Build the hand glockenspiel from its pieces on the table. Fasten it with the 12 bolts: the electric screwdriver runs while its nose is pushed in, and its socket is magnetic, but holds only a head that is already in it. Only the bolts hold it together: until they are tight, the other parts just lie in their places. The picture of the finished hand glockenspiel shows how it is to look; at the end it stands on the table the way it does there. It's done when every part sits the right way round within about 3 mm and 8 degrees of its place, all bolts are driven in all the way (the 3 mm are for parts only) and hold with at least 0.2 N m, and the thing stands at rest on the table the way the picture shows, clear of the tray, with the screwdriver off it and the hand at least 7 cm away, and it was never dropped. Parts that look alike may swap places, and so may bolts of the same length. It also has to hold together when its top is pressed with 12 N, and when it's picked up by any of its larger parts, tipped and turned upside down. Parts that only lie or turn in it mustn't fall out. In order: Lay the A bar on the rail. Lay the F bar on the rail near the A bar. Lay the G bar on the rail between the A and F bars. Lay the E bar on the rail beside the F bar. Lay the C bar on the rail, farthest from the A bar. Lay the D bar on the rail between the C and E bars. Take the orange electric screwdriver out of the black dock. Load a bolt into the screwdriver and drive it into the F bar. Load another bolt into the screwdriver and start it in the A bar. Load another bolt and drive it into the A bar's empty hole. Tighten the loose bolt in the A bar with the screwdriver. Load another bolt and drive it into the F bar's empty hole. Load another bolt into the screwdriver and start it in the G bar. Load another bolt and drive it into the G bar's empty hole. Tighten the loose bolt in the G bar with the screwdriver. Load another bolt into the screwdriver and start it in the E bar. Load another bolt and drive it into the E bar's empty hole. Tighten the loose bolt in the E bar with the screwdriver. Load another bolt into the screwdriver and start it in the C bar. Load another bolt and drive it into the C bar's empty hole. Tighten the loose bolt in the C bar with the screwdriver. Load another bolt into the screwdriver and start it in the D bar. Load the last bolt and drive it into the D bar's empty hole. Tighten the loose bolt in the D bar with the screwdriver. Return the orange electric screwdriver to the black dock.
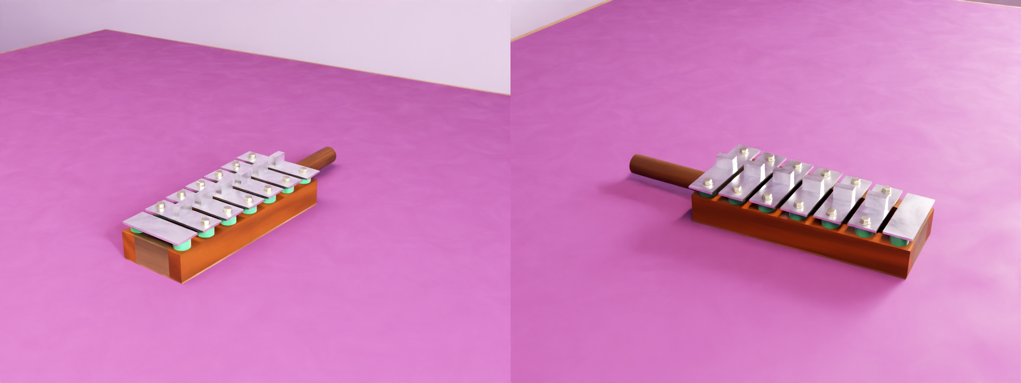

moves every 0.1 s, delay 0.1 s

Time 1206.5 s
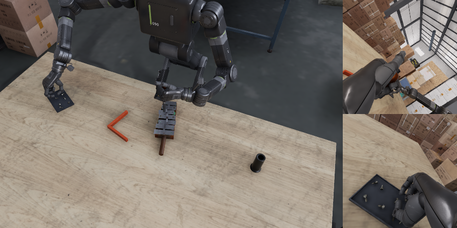C551 R351771499502598480425488435005t518533606i518562607m506543574r490540566l479539560e369694598 L485716474424480561561509579000t567405579i522468570m505470561r489471558l471450572e579751525

R501500500497519498500
R502500500497519497500
R502501501498519497500
R501500501498520498500
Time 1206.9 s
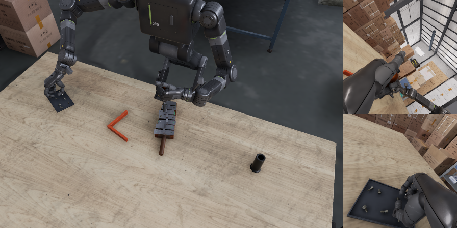C551 R351771499500597475410489458005t518533606i518562607m506543574r490540566l479539560e369697595 L485716474424480561561509579000t567405579i522468570m505470561r489471558l471450572e579751525

R501501501498520498500
R501500500497519498500e501506488
R501500500497519498500
R501498500497520498500
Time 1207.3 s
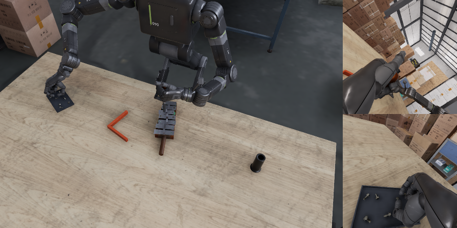C551 R350771499496596472402491485005t518533606i518562607m506543574r490540566l479539560e370700591 L485716474424480561561509579000t567405579i522468570m505470561r489471558l471450572e579751525

R502498500498519498500
R502498500498519498500
R502499500498520498500
R501498500497520498500
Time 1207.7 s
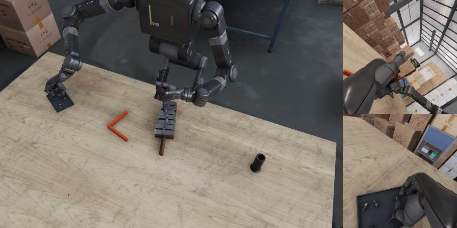C551 R351771500491595470401494513005t518533606i518562607m506543574r490540566l479539560e371704586 L485716474424479561561509579000t567405579i522468570m505470561r489471558l471450572e579751525

R501498500497519498500
R501499500497519497500
R501501500498518498500
R501502501498516498500
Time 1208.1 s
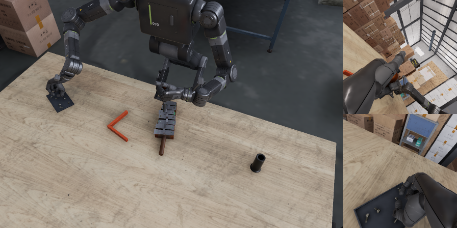C551 R350771500486594469408499539005t518533606i518562607m506543574r490540566l479539560e373708580 L485716474424479561561509579000t567405579i522468570m505470561r489471558l471450572e579751525

R501504501499511499500
R501505501499507499500e502502493
R500505500
R500504500500501500500
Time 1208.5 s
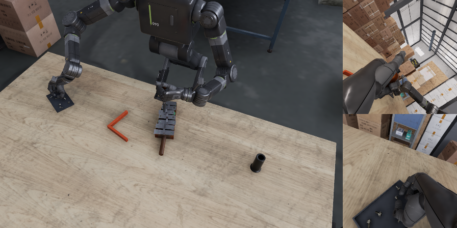C551 R350773500484594470413501549005t518533606i518562607m506543574r490540566l479539560e374709578 L485716474424480561561509579000t567405579i522468570m505470561r489471558l471450572e579751525

hold
hold
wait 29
R500500500
R500501499
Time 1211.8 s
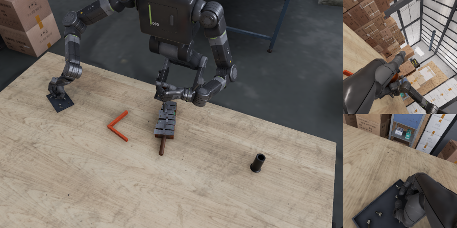C551 R350774500484594470413501549005t518533606i518562607m506543574r490540566l479539560e374710577 L485716474424479561561509579000t567405579i522468570m505470561r489471558l471450572e579751525

R501504499
R501505500499500500500
R500504501
R499502501
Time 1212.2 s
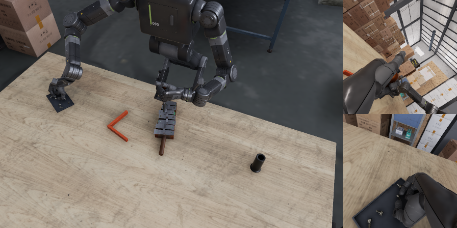C551 R350776500484594469413501549005t518533606i518562607m506543574r490540566l479539560e375711577 L485716474424479561561509579000t567405579i522468570m505470561r489471558l471450572e579751525

hold
hold
Rt500503500i500497500
Rt500505500i500496500
Ri500496500
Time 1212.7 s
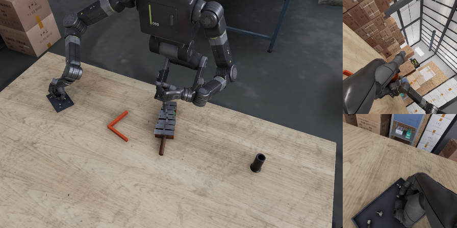C551 R350776500484594469413501549002t518535606i518559607m506543574r490540566l479539560e375711577 L485716474424479561561509579000t567405579i522468570m505470561r489471558l471450572e579751525

Ri500496500
Ri500496500
Ri500496500
Rt499502500i500496500
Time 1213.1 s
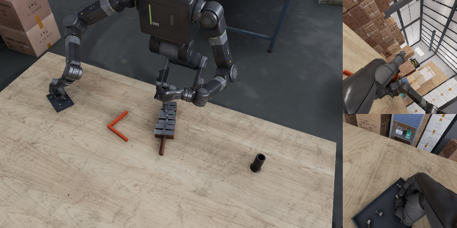C551 R350776500484594469413501549000t518538606i519555607m507543574r490540566l479539560e375711577 L485716474424479561561509579000t567405579i522468570m505470561r489471558l471450572e579751525

Ri500496500
Rt499503500
Rt500500499i500499499
Rt501502498i501497498m500500498r500500498l500500498
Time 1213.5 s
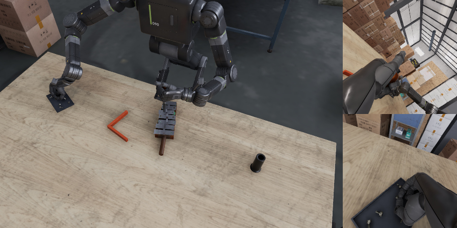C551 R350776500484594469413501549000t517539606i519553608m507543574r490540566l479539560e375711577 L485716474424479561561509579000t567405579i522468570m505470561r489471558l471450572e579751525

R501499500m500500497r500500497l500500497
R501496500t501503499i501496498m500500497
R501493500t500503499m500500497r500500497l501500497
R500492500m500500497r500500497
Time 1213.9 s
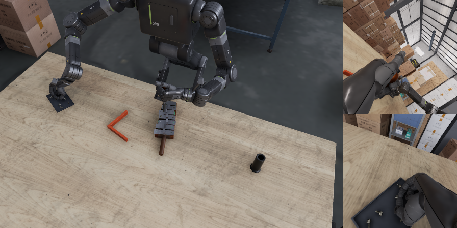C551 R350776500484594469413501549000t518539606i519552608m507544571r490540563l479539557e374710577 L485716474424479561561509579000t567405579i522468570m505470561r489471558l471450572e579751525

R500493500i500497498m500500497l500500498
R500495500m500500497r500500497l500501498
Rm500500497
R501498500m500500497r500501498l500501498
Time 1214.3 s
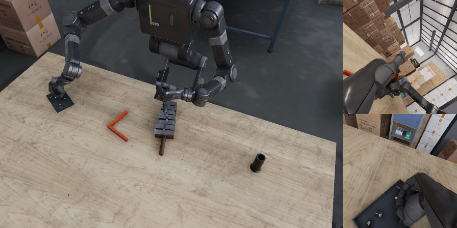C551 R350774500484594469413501549000t518539606i519552608m507544567r491540560l479540554e374710578 L485716474424479561561509579000t567405579i522468570m505470561r489471558l471450572e579751525

hold
Rm500501498r499501499l500501499
Rr499501499
hold
Rr500501499
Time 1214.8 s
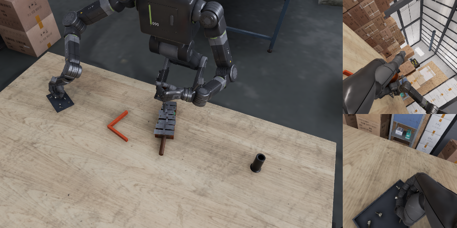C551 R350774500484594469413501549000t518539606i519552608m507545564r490542557l479541552e374710578 L485716474424479561561509579000t567405579i522468570m505470561r489471558l471450572e579751525

Rr500501499
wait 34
Rt501503499
hold
hold
hold
hold
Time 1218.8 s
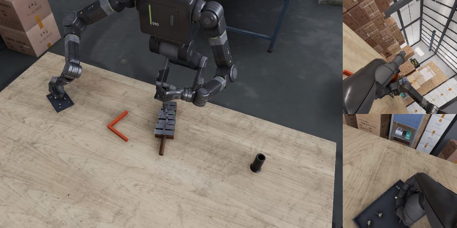C551 R350774500484594469413501549000t518539606i519552608m507545564r490542557l479541552e374710578 L485716474424479561561509579000t567405579i522468570m505470561r489471558l471450572e579751525

hold
hold
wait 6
Ri501496497
hold
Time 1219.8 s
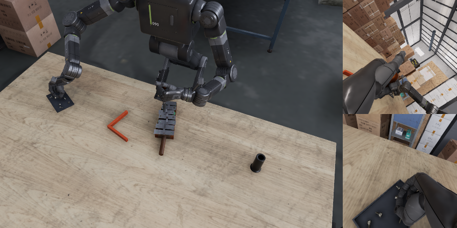C551 R350774500484594469413501549000t518539606i519552608m507545564r490542557l479541552e374710578 L485716474424479561561509579000t567405579i522468570m505470561r489471558l471450572e579751525

hold
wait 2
Rt500503499
R501497500 L500496501
R502493500 L500492502500501499500
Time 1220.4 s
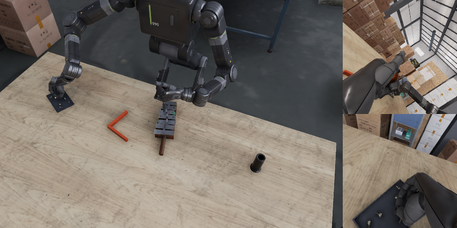C551 R350774500484594469413501549000t518539606i519552608m507545564r490542557l479541552e374710578 L485716474424479561561509579000t567405579i522468570m505470561r489471558l471450572e579751525

R506488498498498499500 L501483505500503499500
R511484496495495498500 L501471509500506500500
R517482495493492497500 L500461514499509500500
R524482494490489495500 L498455520499511500500
